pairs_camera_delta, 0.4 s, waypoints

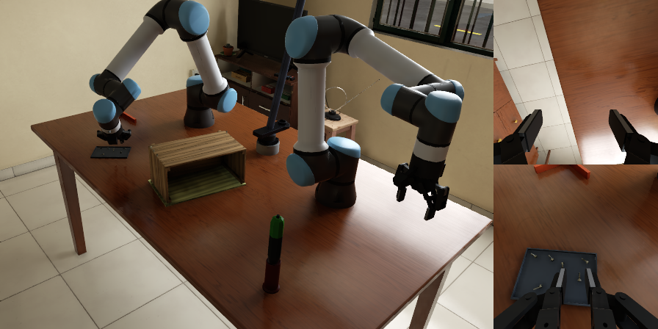R -530 -101 1764, -12 32 94, 99 -4 14, 25. L 429 105 1105, -4 87 50, -50 -45 74, 84. Camera 1638, 4 -87 -49

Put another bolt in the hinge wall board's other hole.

R: position x=+5 y=+24 z=+16 rotation rx=+8.1 ry=+0.6 rz=+1.9 grip=+3 | L: position x=+0 y=+0 z=+0 rotation rx=-0.1 ry=+0.1 rz=-0.2
